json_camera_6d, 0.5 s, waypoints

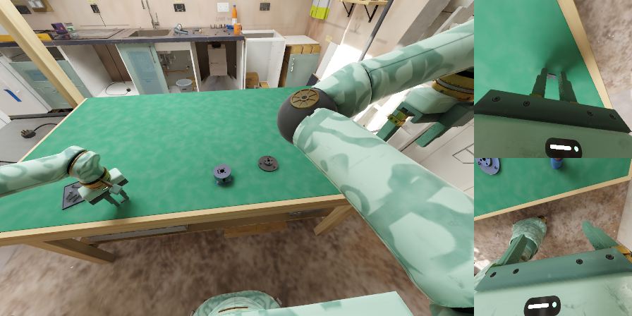R 376 -35 364, 0 67 74, 99 -8 8, 110. L -425 153 578, 0 67 74, -63 57 -53, 23. Base. Camera 553, 0 -67 -74
{"right": {"position": [0.376, -0.035, 0.364], "rotation": [-0.112, -0.740, 0.663, 0.994, -0.083, 0.076], "gripper": 0.110}, "left": {"position": [-0.425, 0.153, 0.578], "rotation": [0.776, 0.469, -0.422, -0.631, 0.571, -0.525], "gripper": 0.023}, "base": [0.000, 0.000, 0.000]}

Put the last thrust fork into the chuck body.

{"right": {"position": [0.376, -0.035, 0.364], "rotation": [-0.112, -0.741, 0.663, 0.994, -0.083, 0.076], "gripper": 0.110}, "left": {"position": [-0.424, 0.161, 0.587], "rotation": [0.776, 0.468, -0.424, -0.631, 0.575, -0.521], "gripper": 0.023}, "base": [0.000, 0.000, 0.000]}
